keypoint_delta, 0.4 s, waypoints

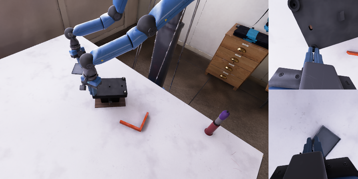R -307 790 905, 25 94 -24, -70 0 -72, 10. L -169 713 587, 1 100 0, 91 -1 -41, 7. Base. Camera 835, 7 75 66, 100 -9 0

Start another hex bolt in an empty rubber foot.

R500500500 L497499502485501495511501506 B500500500
